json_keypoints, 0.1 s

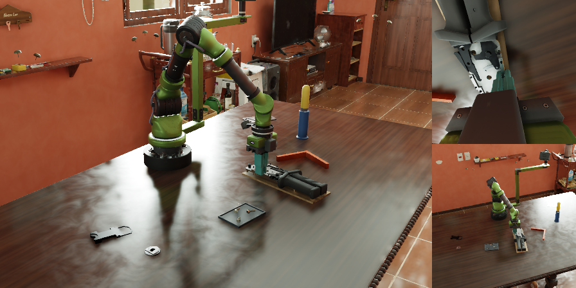R 344 63 35, 1 -1 -100, -18 -98 1, 5. Camera 1021 -1156 658, -54 76 -36, 82 58 1
{"arm": {"points": [342.9, 63.5, 155.0, 345.9, 75.1, 34.9, 341.5, 50.4, 35.0]}}

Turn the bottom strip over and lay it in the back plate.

{"arm": {"points": [343.6, 62.9, 154.0, 348.0, 81.8, 33.9, 341.0, 42.3, 34.1]}}
